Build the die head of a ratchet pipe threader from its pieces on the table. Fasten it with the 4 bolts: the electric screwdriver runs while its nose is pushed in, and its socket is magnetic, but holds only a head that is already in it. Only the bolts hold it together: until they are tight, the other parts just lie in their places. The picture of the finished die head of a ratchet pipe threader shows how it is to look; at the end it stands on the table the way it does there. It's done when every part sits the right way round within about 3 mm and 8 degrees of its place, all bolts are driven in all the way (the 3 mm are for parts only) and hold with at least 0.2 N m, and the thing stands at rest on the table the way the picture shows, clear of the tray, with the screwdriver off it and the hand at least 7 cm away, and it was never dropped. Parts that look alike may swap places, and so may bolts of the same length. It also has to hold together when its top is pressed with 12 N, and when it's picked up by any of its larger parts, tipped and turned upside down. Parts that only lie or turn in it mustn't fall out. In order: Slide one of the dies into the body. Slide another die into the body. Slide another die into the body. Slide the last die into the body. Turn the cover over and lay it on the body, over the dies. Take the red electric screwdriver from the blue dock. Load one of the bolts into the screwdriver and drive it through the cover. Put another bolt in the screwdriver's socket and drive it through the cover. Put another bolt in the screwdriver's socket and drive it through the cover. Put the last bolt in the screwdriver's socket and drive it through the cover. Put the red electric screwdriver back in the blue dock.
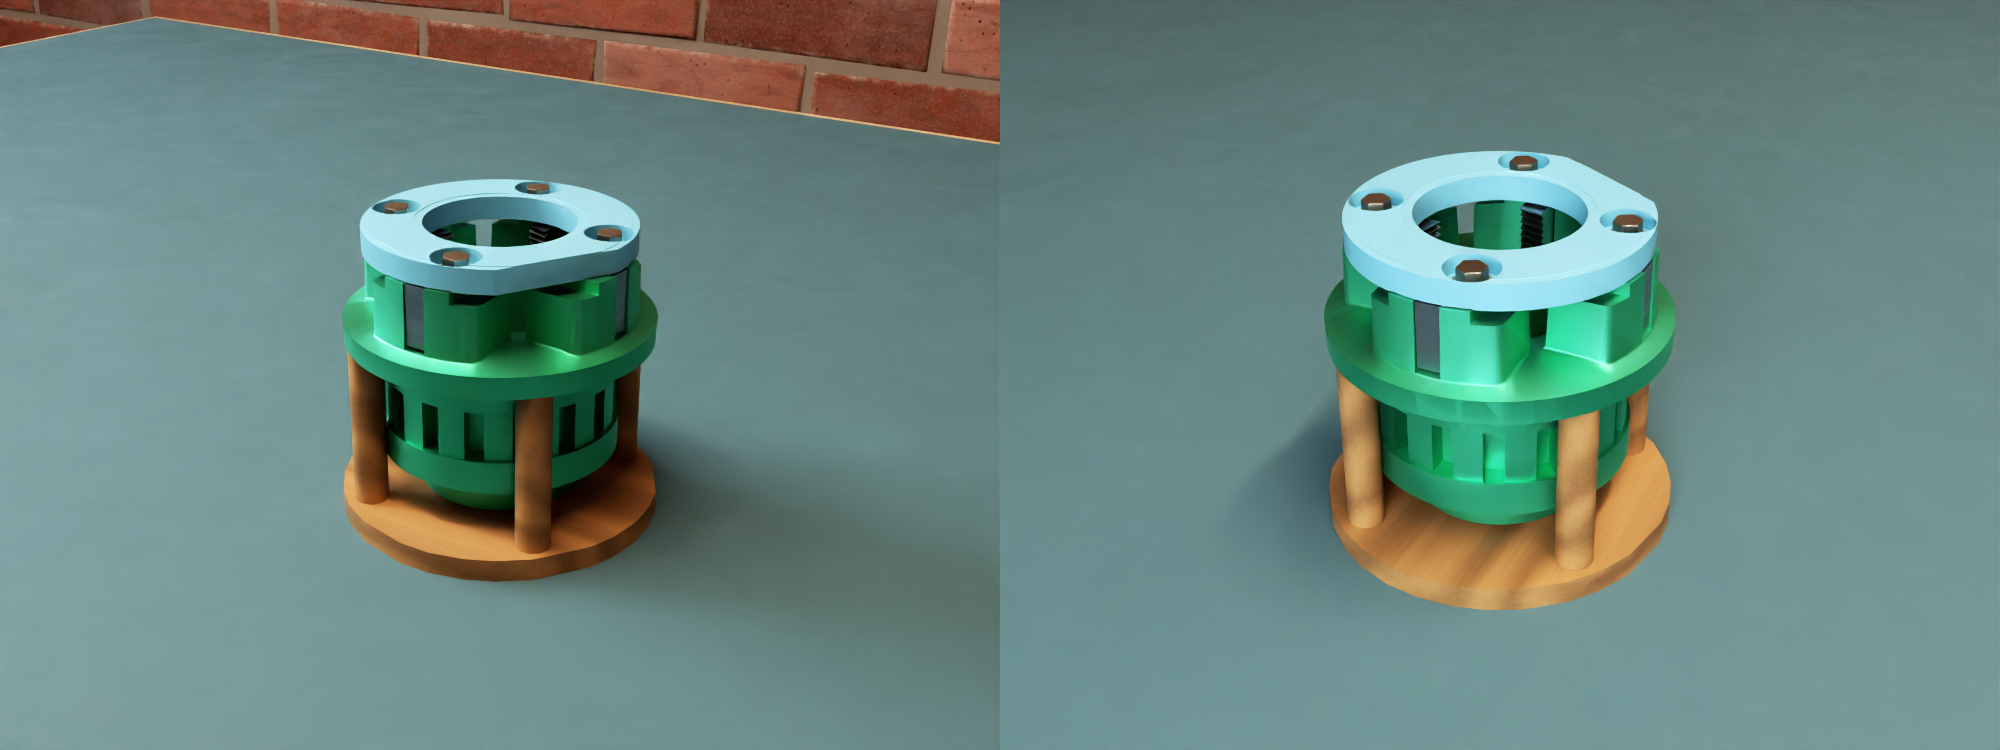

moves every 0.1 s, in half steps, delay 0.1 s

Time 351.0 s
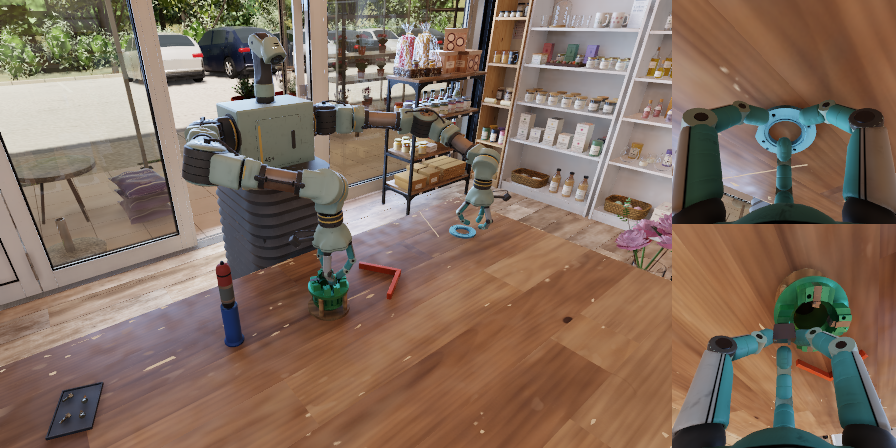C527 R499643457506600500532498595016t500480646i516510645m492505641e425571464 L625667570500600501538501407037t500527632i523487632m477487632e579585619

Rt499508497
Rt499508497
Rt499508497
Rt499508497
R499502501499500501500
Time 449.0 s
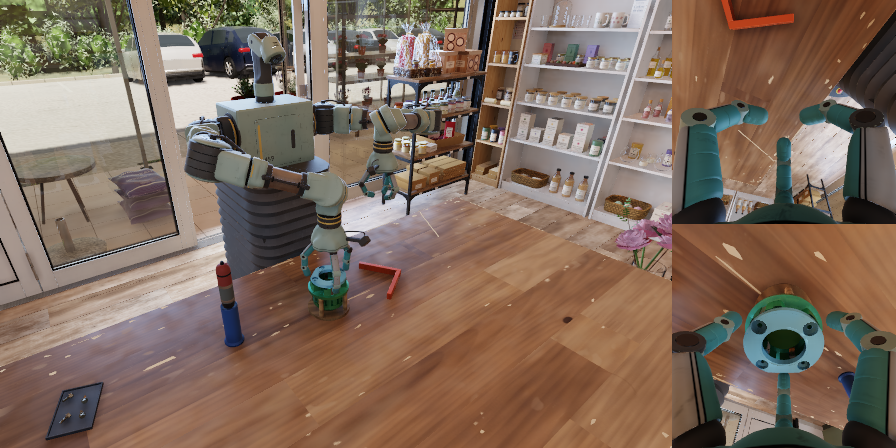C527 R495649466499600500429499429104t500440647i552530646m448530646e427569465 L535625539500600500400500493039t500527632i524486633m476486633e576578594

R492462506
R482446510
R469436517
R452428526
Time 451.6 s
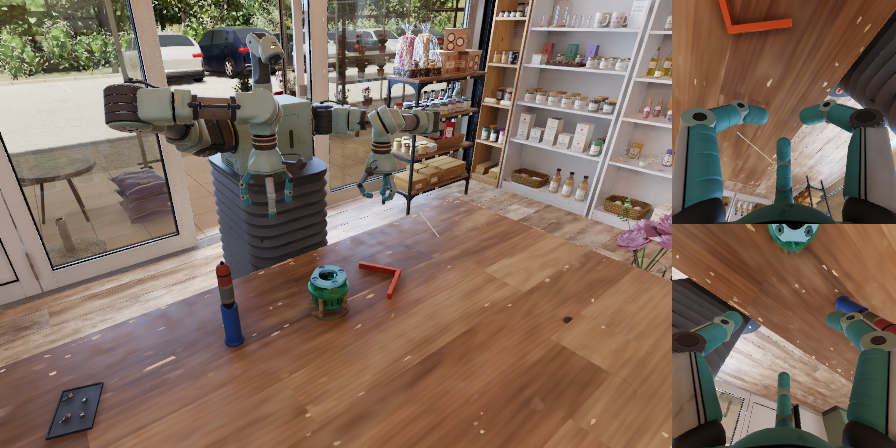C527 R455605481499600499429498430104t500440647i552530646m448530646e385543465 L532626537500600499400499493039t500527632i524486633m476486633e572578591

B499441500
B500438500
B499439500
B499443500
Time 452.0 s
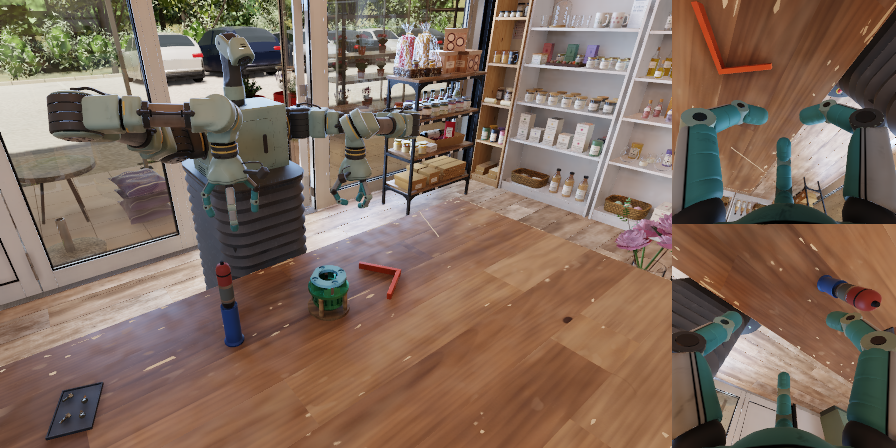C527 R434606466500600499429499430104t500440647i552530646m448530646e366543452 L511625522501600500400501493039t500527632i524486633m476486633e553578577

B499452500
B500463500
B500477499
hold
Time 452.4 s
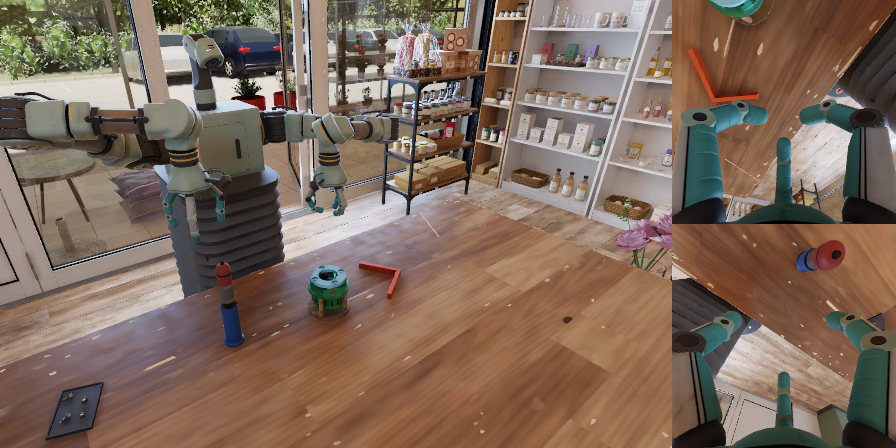C527 R417606454500600500429500430104t500440647i552530646m448530646e350543440 L494625510501600500400501493039t500527632i524486633m476486633e537578566

hold
hold
hold
hold
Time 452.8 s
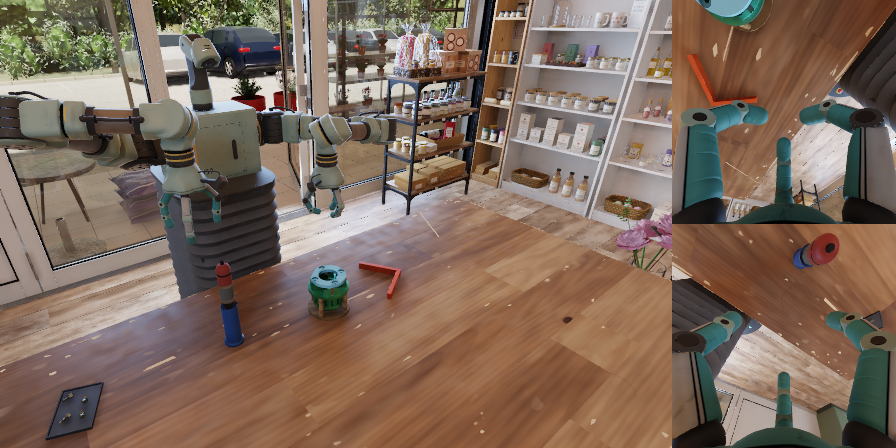C527 R417606454499600499429499430104t500440647i552530646m448530646e349542439 L494626510500600500400500493039t500527632i524486633m476486633e535578565

hold
hold
hold
hold
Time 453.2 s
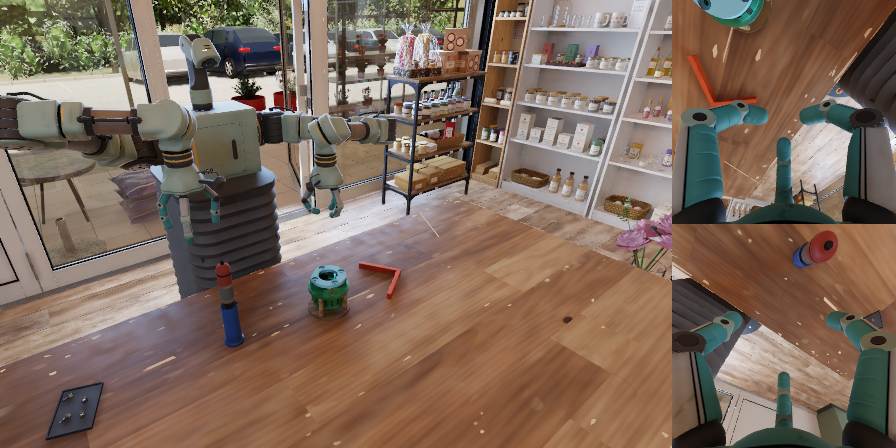C527 R416606453500600499429499430104t500440647i552530646m448530646e348543439 L493625509500600500400500493039t500527632i524486633m476486633e535578564

hold
hold
hold
hold
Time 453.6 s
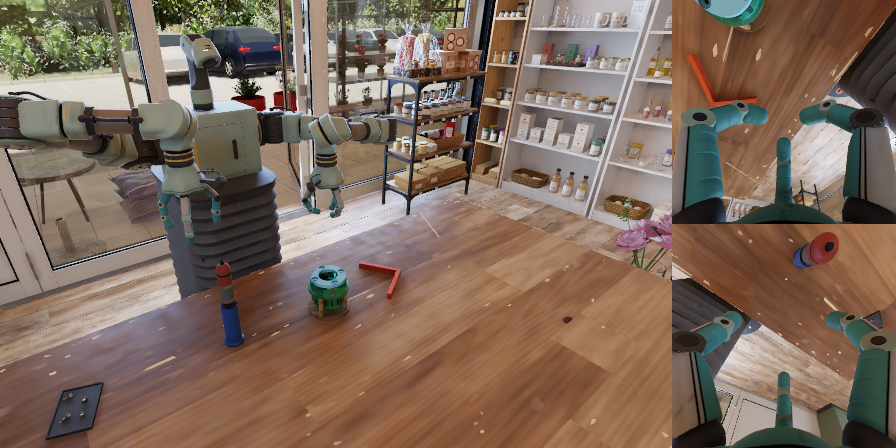C527 R416606453499600499429499430104t500440647i552530646m448530646e348543439 L493625509500600500400500493039t500527632i524486633m476486633e535578564

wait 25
Lt500503503i502499502m498499502
Lt500514511i512493510m488493510
Lt500529515i529483515m471483515
Lt500545510i538478511m462478511
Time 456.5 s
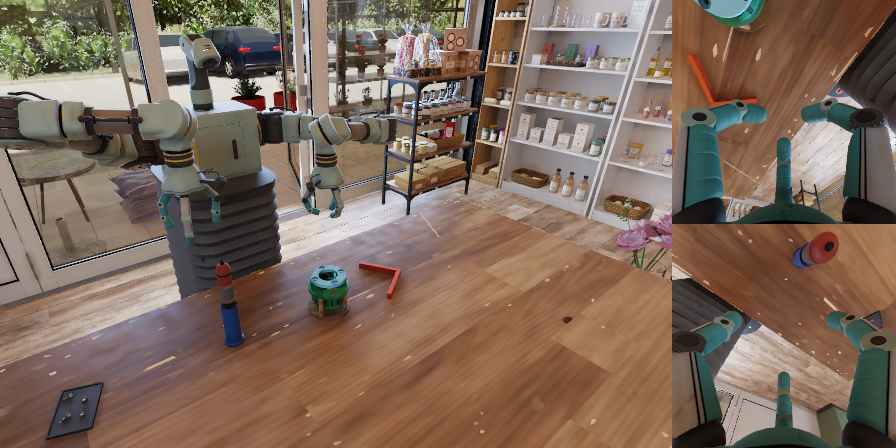C527 R416606453499600499429499430104t500440647i552530646m448530646e348543439 L493625509500600500400500493048t500532637i528484637m473484637e535578564

Lt500535504i533481504m467481504
Lt500523499i520488499m480488499
Lt500510498m491495498
hold
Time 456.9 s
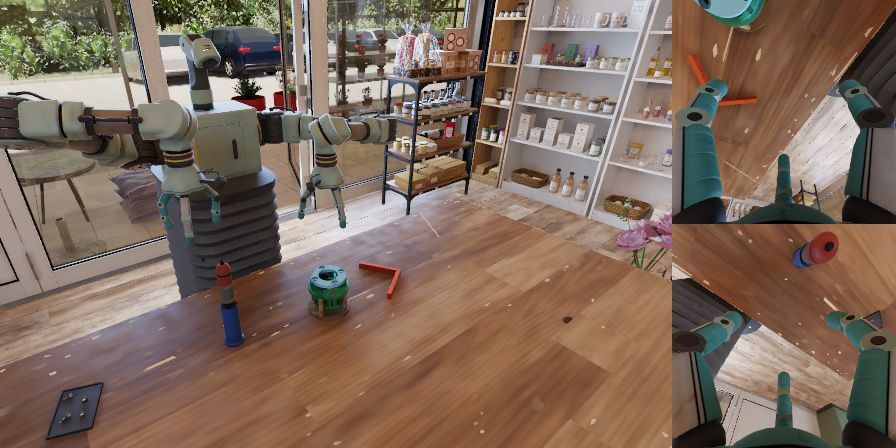C527 R416606453499600499429499430104t500440647i552530646m448530646e348543439 L493625509500600500400500493141t500577648i569460648m432460648e535578564

Lt500503499
Lt500501500
Rt500497501i502501501m498502501
Rt500490501i508505501m492505501
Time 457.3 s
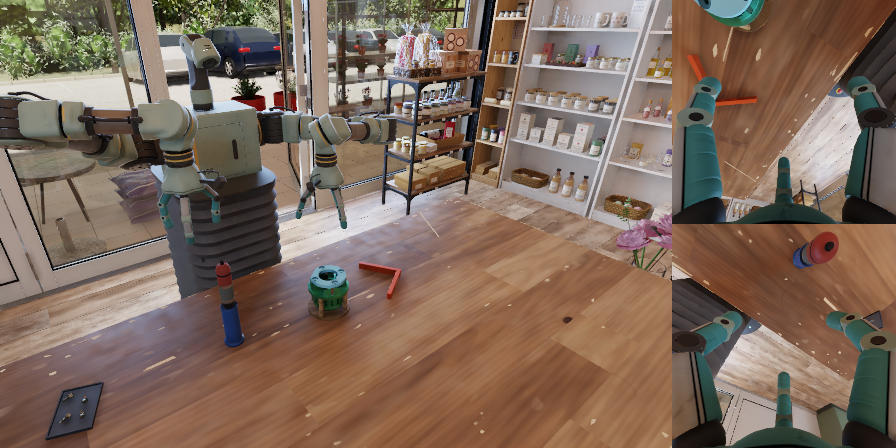C527 R416606453499600499429499430104t500440647i552530646m448530646e348543439 L493625509500600500400500493142t500583646i571459647m429459647e535578564

Rt500484501i514508501m486508501
Rt500486500i515509500m485509500
Rt500489499m489506499
hold
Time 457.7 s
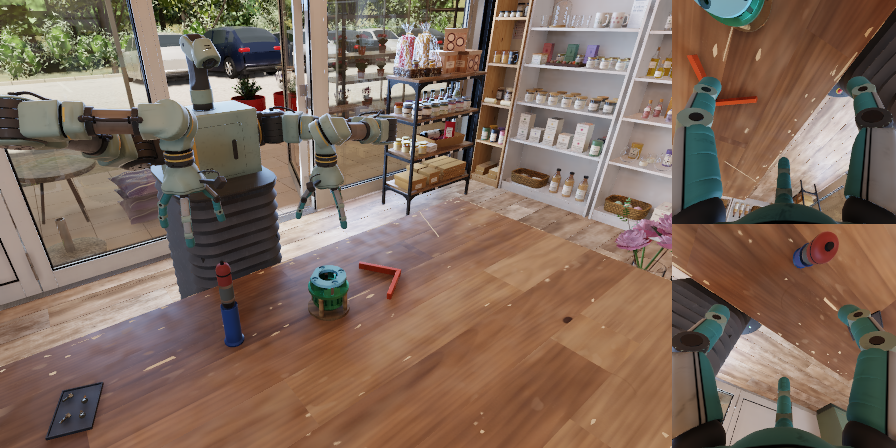C527 R416606453499600499429499430137t500424648i566538647m434538648e348543439 L493625509500600500400500493142t500582647i571459647m429459647e535578564

Rt500497499
hold
hold
hold
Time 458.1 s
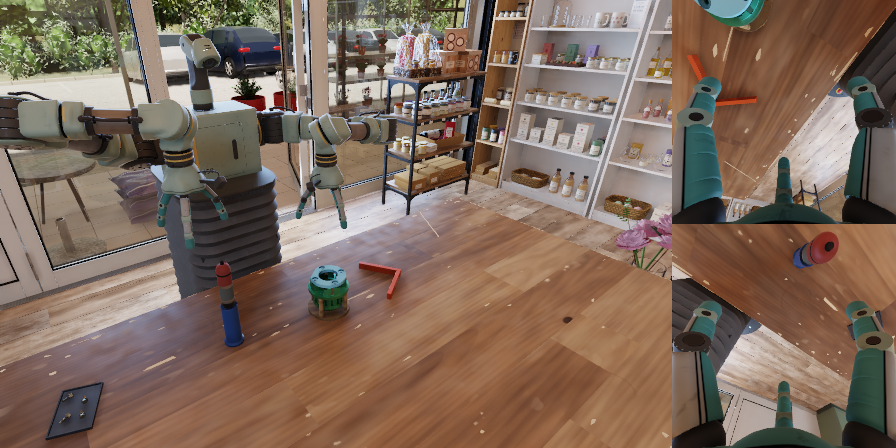C527 R416606453499600499429499430142t500418647i571541647m429541647e348543439 L493625509500600500400500493142t500582647i571459647m429459647e535578564

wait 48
Rt500501500m501500500 Lt500499500i499501500m501500500
R496502499t500503501i496498501m504498501 L496498499496502501500t500497501i496503501m504502502
R493506490500502500500t500508502i490494503m510494503 L490498493492502503500t500493502i491505503m509505503
R483516478500506500500t500515504i480489505m520489505 L479500482480506509500t500486504i482511505m519511505
R474526461501512499500t500525504i468481504m533481504 L466502467468510513500t500476504i469518504m531519504
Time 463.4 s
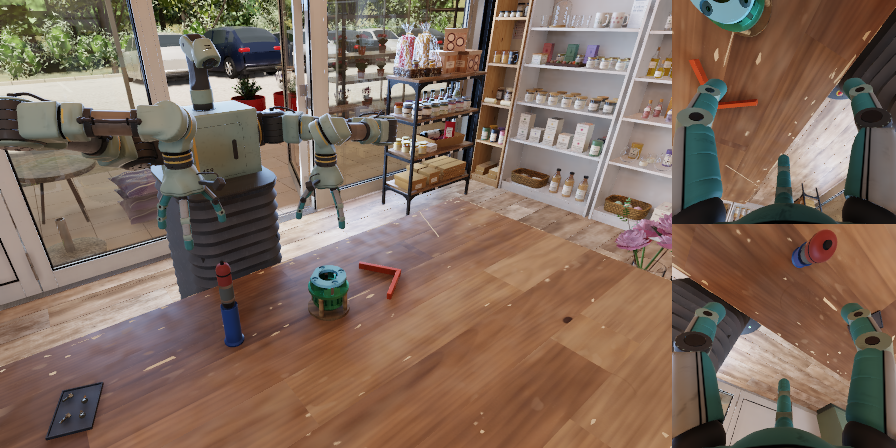C527 R416607452499600499428499430133t500424648i564537649m436537649e347543439 L492626508499600496400499494135t500577648i565463649m435462649e535578565

R461538445501514499500t500521502i473484501 L454506453454514516500t500479502i473516502m527516502
R454546433501518499500t500521499i474485497m526485497 L446508444445518519500t500479499i473515497m526515497
R448552424500518497500t500510497i489494496m511494496 L441510437439520519500t500490498i489506497m511506497
R448554421500520497500t500523492i478487487m522487486 L440512436437520519500t500503496i507496495m493496495
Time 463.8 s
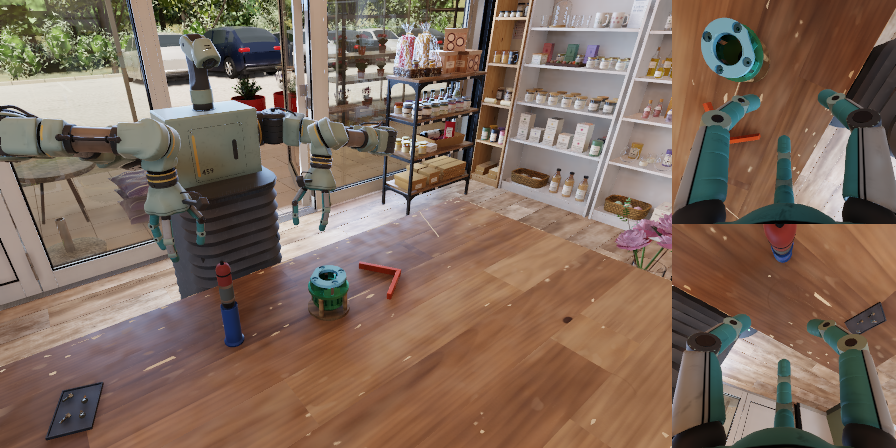C527 R409614441500600501422500437063t500452651i531517650m470518651e340549438 L483627498487594469401488506065t500549651i531482651m469482651e535588567

R449556423501518499500t500492497i518511497m481511497 L440512433434518516500t500509496i519489496m481489496
R449556423501518499500t500491499i518511500m481510500 L438512434434516516500t500506498i516491498m484491498
R449556423501518499500t500491500i518511502m482510502 L438512432432514515500t500500499i508496499m493496499
R449556423501520499500i502501499m499501499 L438516432432514512500t500499500i500500499m501500500
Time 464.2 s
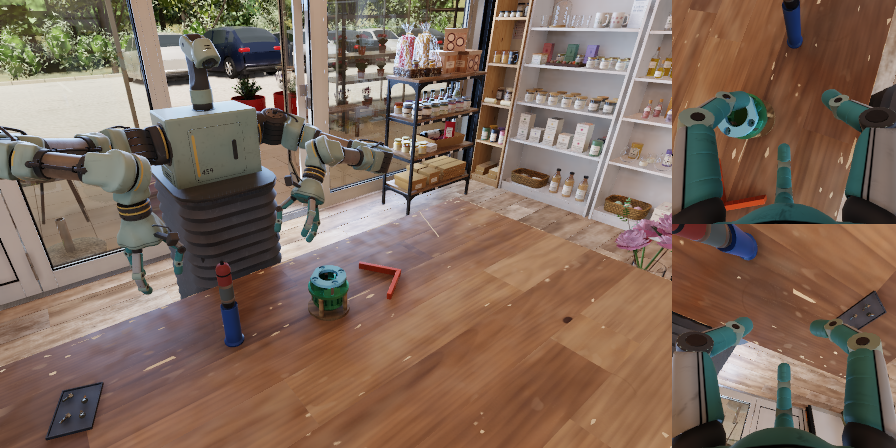C527 R400625427502600502415502447076t500451647i539523647m461522647e330557438 L472629485473573437404484522091t500555647i546474647m454474647e533604571

R449556423500520500500t500505500i496497497m504498497 L440516430431512511500t500495500i497502500m503502500
R448556424500520500500t500506498i495497496m505497496 L441516431431510511500i496502500m504503500
R449554423499520499500t500510492i495497494m505497494 L441516431431508511500t500488499i486508499m514508498e412638512
R451552424500520497500t500511488i495497493m505497493 L438518432434506508500t500478496i474515493m527515493e391644506
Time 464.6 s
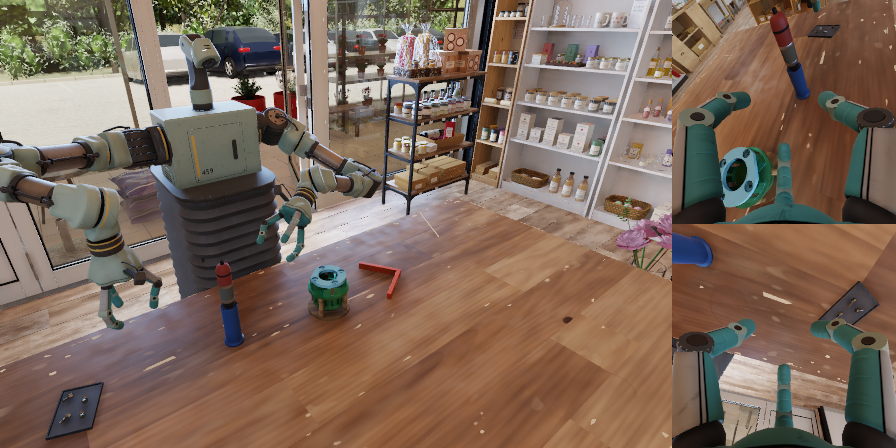C527 R390636412502600503409503458067t500457645i535520643m465520643e325564438 L461631471463539416407489536083t500550647i543475647m458476647e524626574

R452554423501518499500t500511489i490494490m510494490 L441520434441504506500t500477495i474515492m526515492e383632494
R451554424501518499500t500509494i490494493m510494493 L448520438453502505500t500501501i504497502m495497502e387606485
R451556424501520499500i491495496m509495496 L461516445468500505500t500510503i514492505
R452554426501520499500t500503499i494496499m506496499 L470512451482498502500e430546466
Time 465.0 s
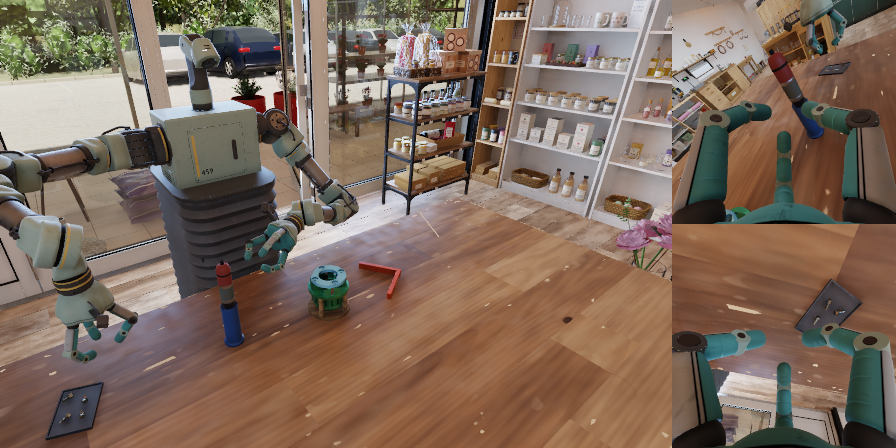C527 R381646398504600504405505469041t500471633i525514633m475514633e324570437 L451633459459507409409499541047t500535645i526485644m474485644e505649574

R457554433500518500500t500503499i490494499m510494499 L477508458e447530462
R464554442500514500500t500505500i495497500m505497500 L483508463497500500500e456524465
R473548459499510499500t500506500i495498500m505498500 L488504472
R481542476t500510500i496498500m504498500 L491504480
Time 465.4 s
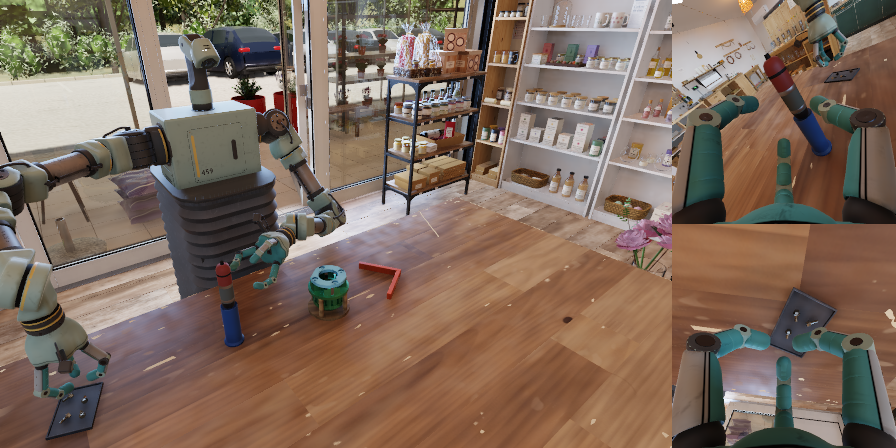C527 R373657385505600505402506480025t500476633i517509633m483509633e328576436 L446635450460501409409500540066t500541647i535480647m464479647e494656568

R490530490t500501499i496498498m504498498 L496500490
R497520497t500506496i489493493m511493493
R499510501499502501500t500511492i482490486m518490486
R500502503t500513492i483490486m517490486 L500496503
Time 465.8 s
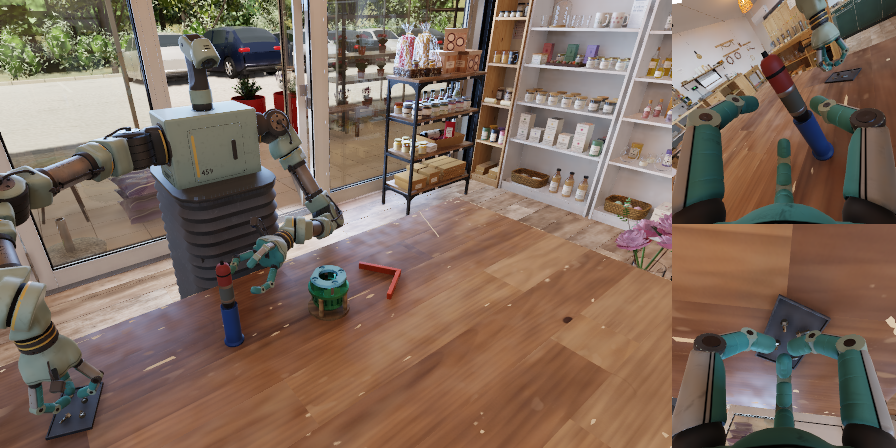C527 R372663383505600505402506481008t500483630i508505629m492505629e330580435 L445636448460501409409500540067t500541647i536480647m464479647e492657565

Rt500508496i490495493m510495493
Rt500496505i507507506m493506506
Rt500496506
hold
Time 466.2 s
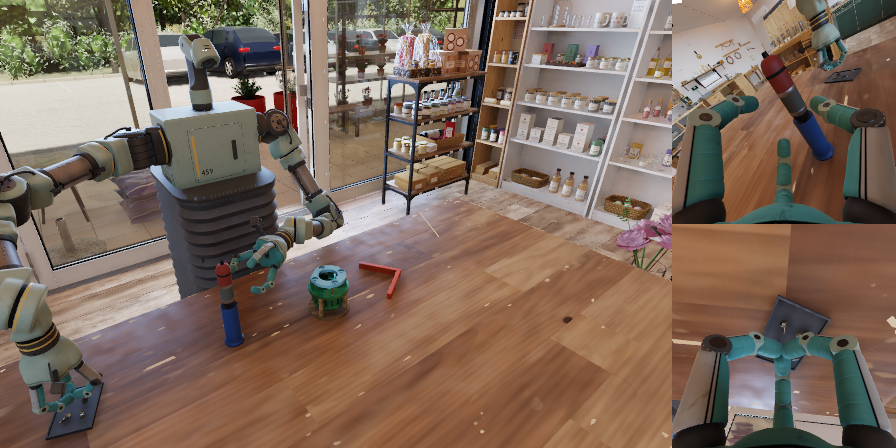C527 R372664383505600504402506482003t500488630i508504629m492503629e330581435 L445636448460501409409500540067t500541647i536480647m464479647e492657565

hold
hold
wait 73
L499498499
L497498494
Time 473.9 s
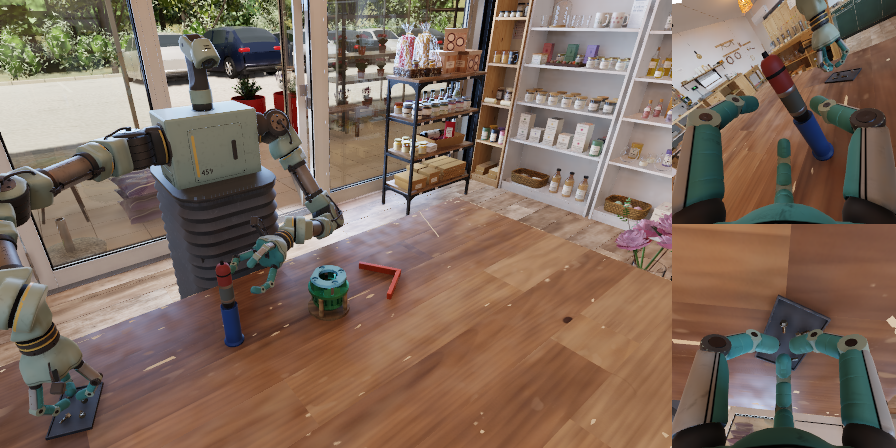C527 R372663383505600504402506482014t500485633i513508632m487507632e330581435 L445636448460501409409500540067t500541647i536480647m464479647e492657565

L491498486
L488498478
L485498469
L484498468
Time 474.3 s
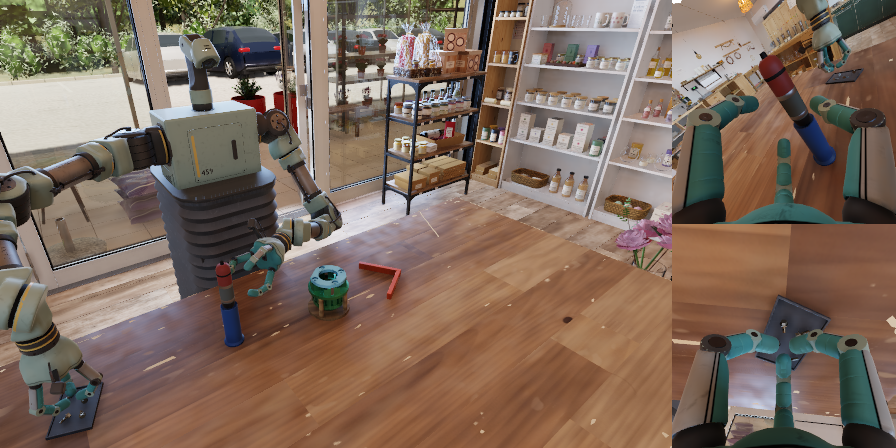C527 R372663383505600504402506482014t500485633i513508632m487507632e330581435 L444636445460501409409500540067t500541647i536480647m464479647e491657563

L484500471
L484498473
L487498476
L488496478
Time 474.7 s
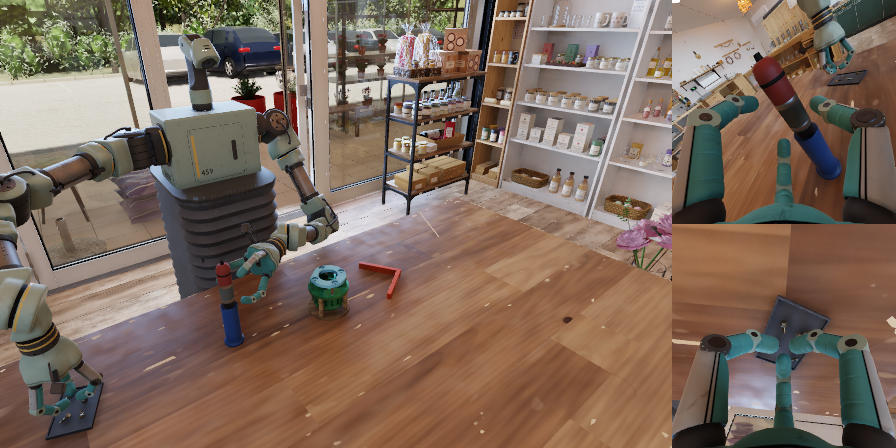C527 R372664382505600504402506482014t500485633i513508632m487507632e330581435 L441637439459501409409500541067t500541647i536480647m464479647e488657557

L493498482
L496498487
hold
hold
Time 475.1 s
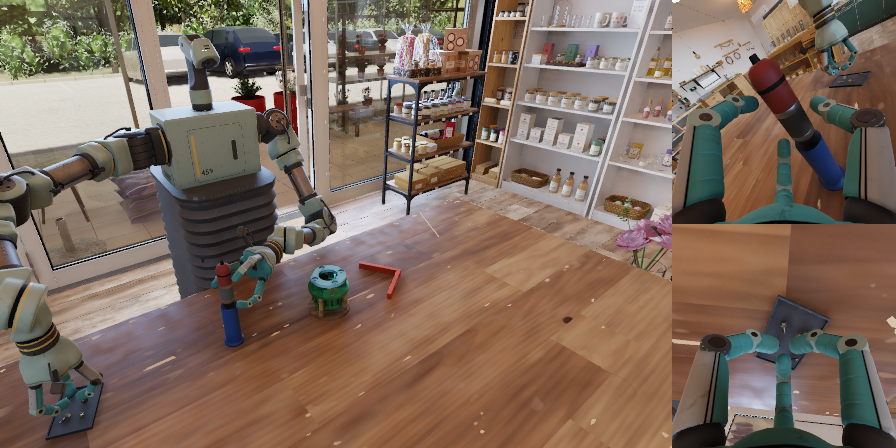C527 R372664382505600504402506482014t500485633i513508632m487507632e330581435 L440637435459501409409500541067t500541647i536480647m464479647e486656553

L500496503
hold
hold
hold
hold
hold
hold
hold
L500498503
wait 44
Lt500491500i493504500m507504500
Lt500488500i490506500m511506500
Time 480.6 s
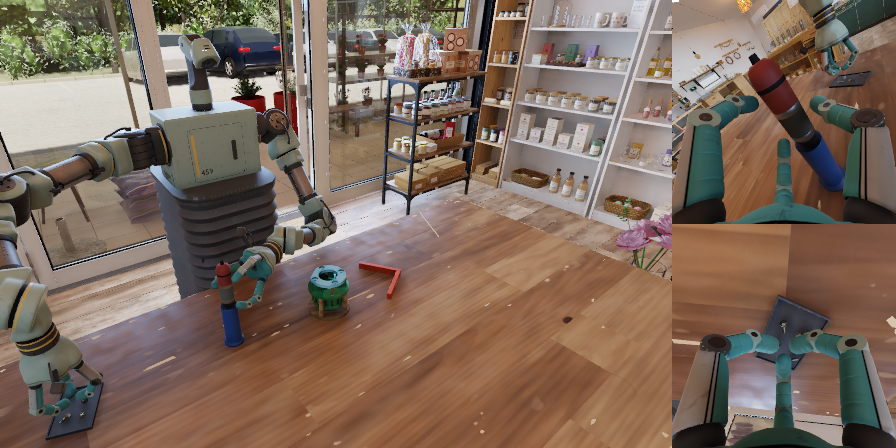C527 R372663382505600504402506482014t500485633i513508632m487507632e330581435 L440637435460501409409500540066t500541647i535480647m464479647e486656553

Lt500488500i489506500m511506500
Lt500487500i489506500m511506500
Lt500498499i499501499m501501499
Lt500496498i496503498m503502498
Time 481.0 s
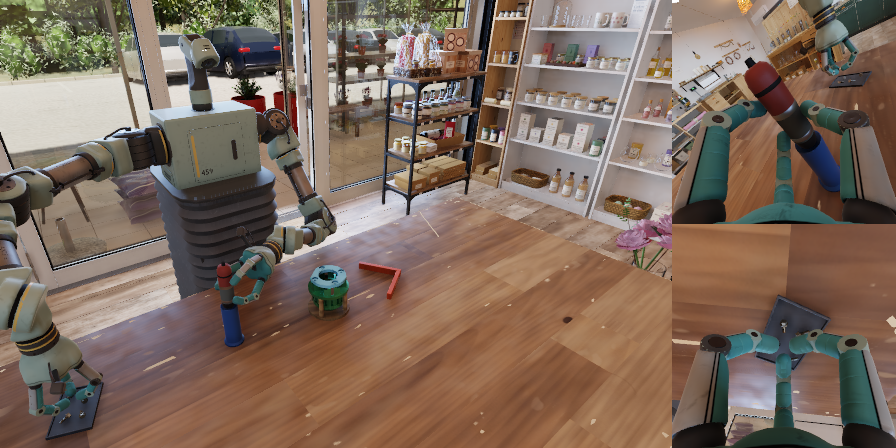C527 R372663383505600504402506482014t500485633i513508632m487507632e330581435 L439637435459501409409500541042t500529648i525484648m477486647e486656553

Lt500494497i494505496m505503497
hold
Lt500491497i492506497m506504498
Li494506498m504504498
hold
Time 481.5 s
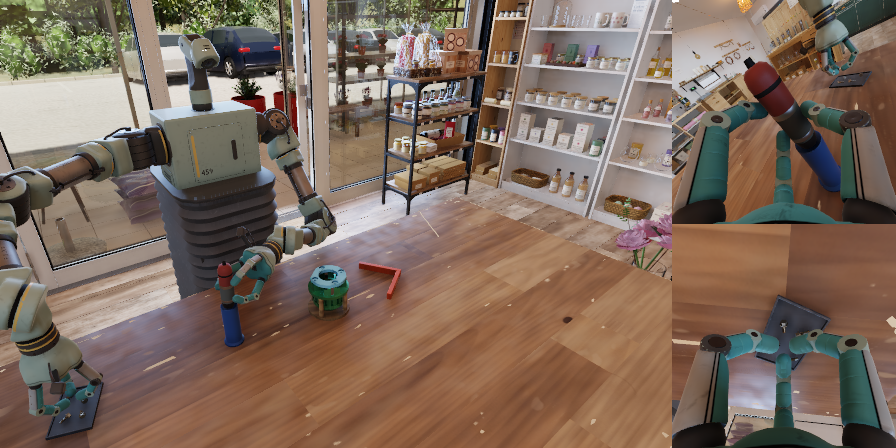C527 R372663382505600504402506482014t500485633i513508632m487507632e330581435 L439637435459501409409500541038t500529647i523485645m479487645e486656553

Lm503504499
hold
hold
hold
Li496506498
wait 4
Lt500490497i495507498m504505498
Lt500486495i490510495m509508495
Lt500484494i488511494m511509494
Lm510509495
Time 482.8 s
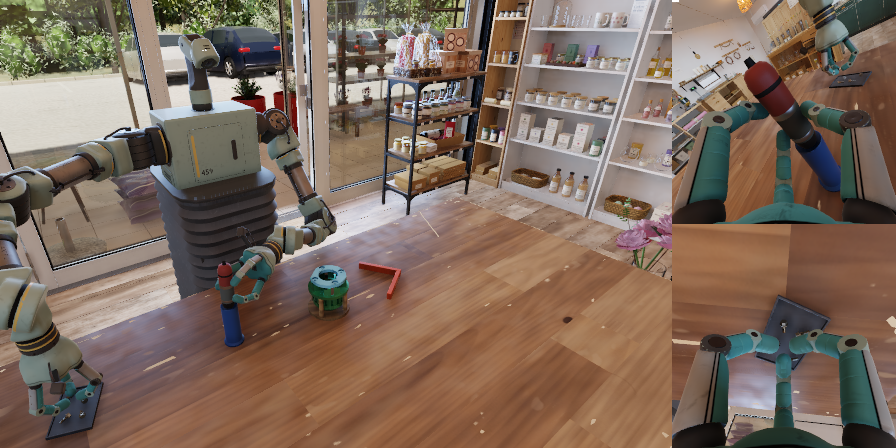C527 R372663382505600504402506482014t500485633i513508632m487507632e330581435 L439637435460501409409500541037t500529647i522486645m480488645e486656553

Li490511495
hold
Lm508509495
hold
Li491511495
Lt500479491i485515492m514513492
Lt500478491i484516491m515514491
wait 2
Li486515491m514514491
hold
Lm513515491
hold
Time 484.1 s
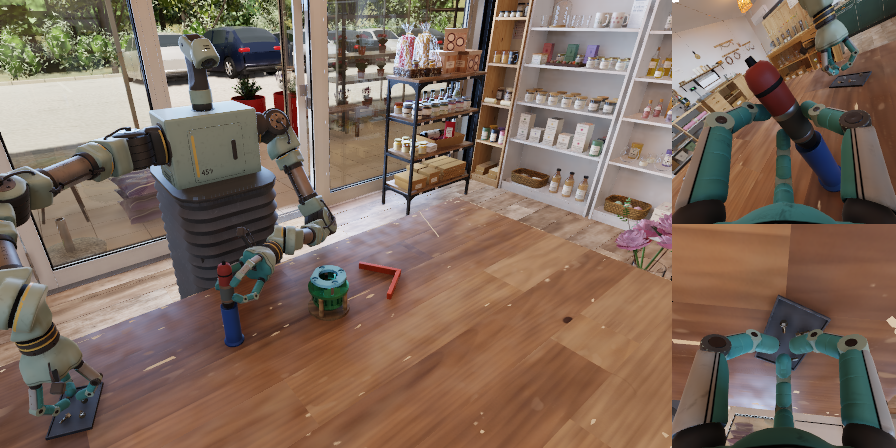C527 R372663382505600504402506482014t500485633i513508632m487507632e330581435 L439637435459501409409500541034t500529647i520487645m481488644e486656553

Lt500471486i480519487m520518486
Lt500470485i479520486m521519485
hold
Lt500471486
Li481520486
Lm519519485
hold
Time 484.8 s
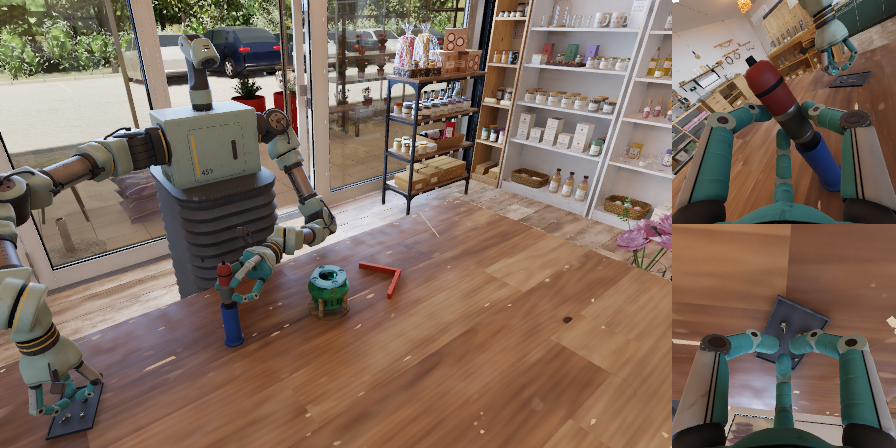C527 R372663382505600504402506482014t500485633i513508632m487507632e330581435 L439637435459501409409500541032t500530647i518488644m482489644e486656553

Li482520487
Lt500470485
L500498503m518520486
L500500503i483520487
L500502503
L500506503
L500508503
L500510503m517520486
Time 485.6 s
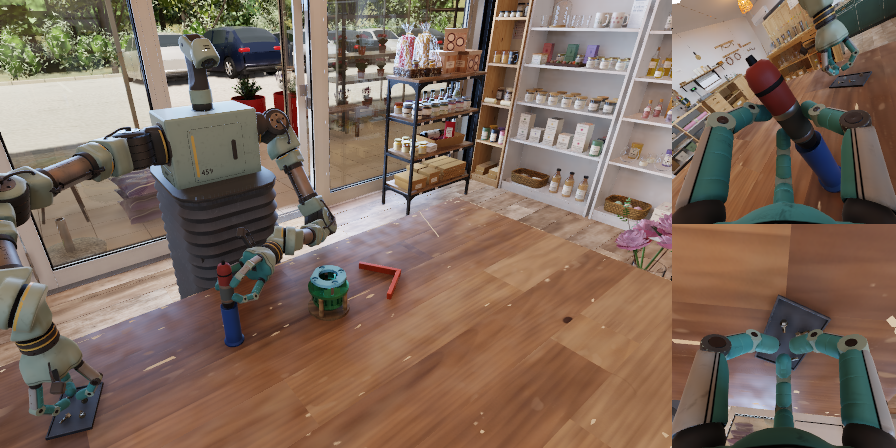C527 R372663383505600504402506482014t500485633i513508632m487507632e330581435 L439637435459501409409500541032t500530647i519488644m483489644e486656553

L500510503i483520488
Li484520488m516520487
L500506503
L503502503m515521487
L503498503i484519488
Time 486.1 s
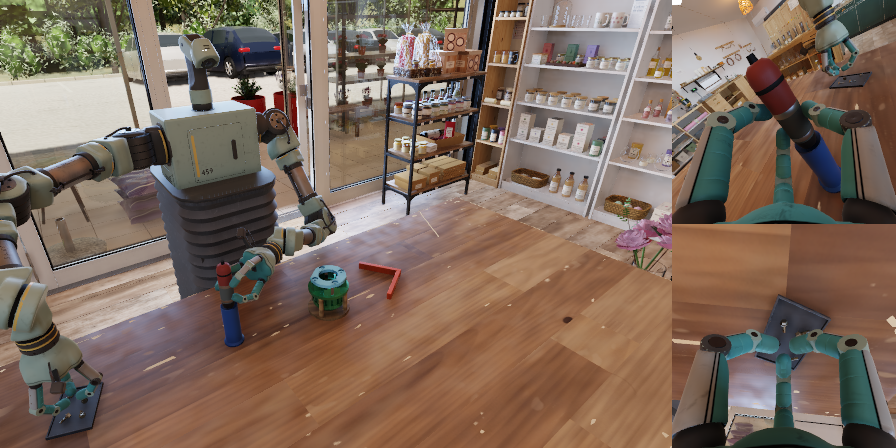C527 R372663383505600504402506482014t500485633i513508632m487507632e330581435 L439637435459500409409500541032t500530647i519489645m483489644e486656553

L501496504
L500494503
Li485519489m514521488
hold
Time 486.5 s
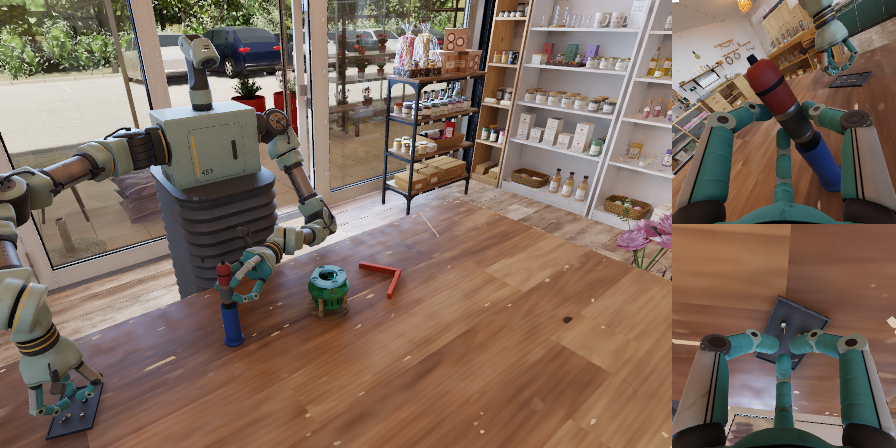C527 R372664382505600504402506482014t500485633i513508632m487507632e330581435 L439637435459501409409500541032t500530647i519489644m483489644e486656553

hold
Li486519489
Lt500469484m514522487
hold
Li487519490
hold
Lm513522488
Li488519490
hold
hold
Li488520490
hold
Li489520490
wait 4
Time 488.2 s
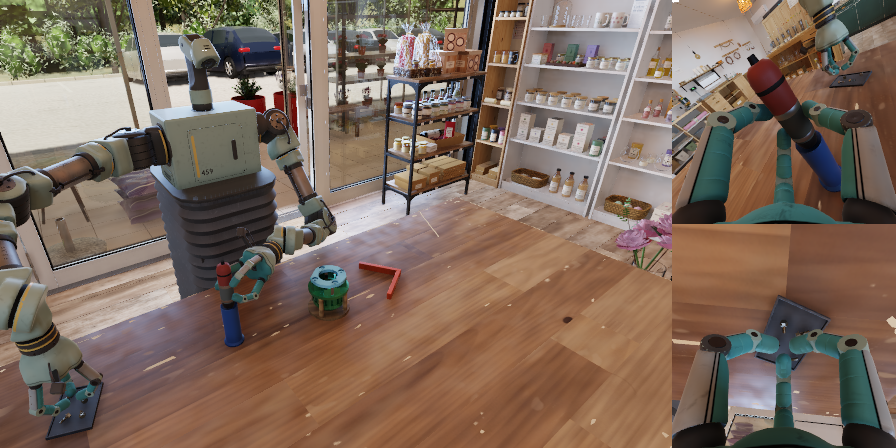C527 R372664382505600504402506482014t500485633i513508632m487507632e330581435 L439637435460501409409500540032t500530647i519489645m482490644e486656552

Li489520491
hold
hold
hold
Lm513521488
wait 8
Lt500468483
hold
hold
hold
hold
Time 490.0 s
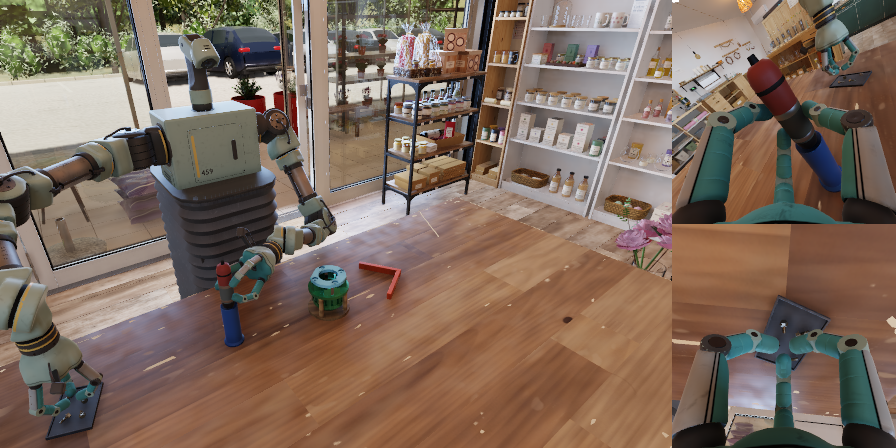C527 R372664382505600504402506482014t500485633i513508632m487507632e330581435 L439637435460501409409500540032t500530646i519489645m482490644e486656552

hold
hold
hold
hold
hold
hold
hold
hold
Li490520491
hold
Lm513521489
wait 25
Lm513521488
hold
hold
hold
hold
hold
hold
hold
hold
hold
hold
hold
hold
hold
R500498503
R500502503500498500500
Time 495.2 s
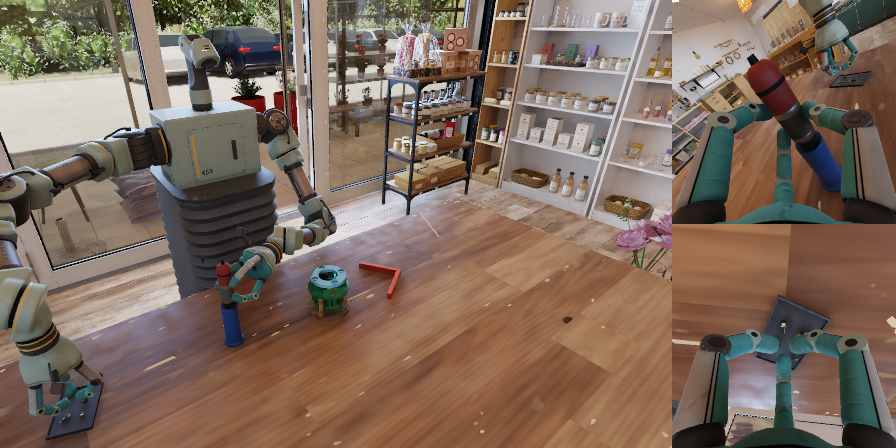C527 R372664382505600504402506482014t500485633i513508632m487507632e330581435 L439637435460501409409500540033t500530646i519489645m482490644e486656552

R500506503
R499508504
R499508504
R499508504
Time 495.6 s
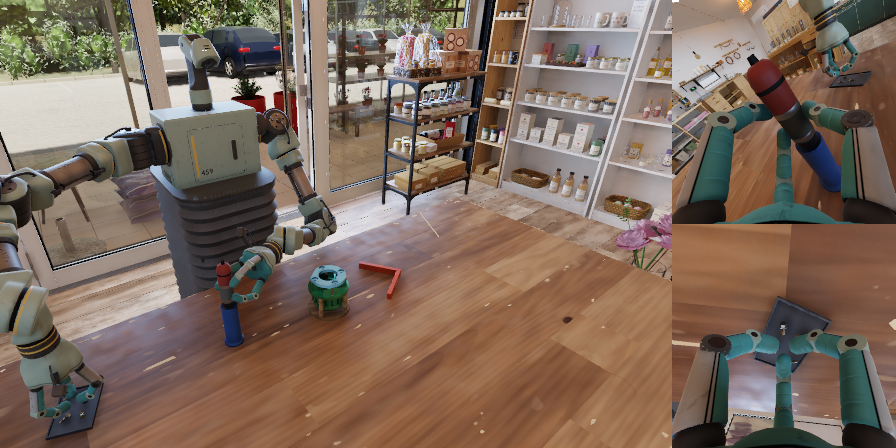C527 R371665382505600504402506481014t500485633i513508632m487507632e330581435 L439637435460501409409500540033t500530646i519489645m482490644e486656552

R500508506500498500500
R501510504
R501510504
R500510503
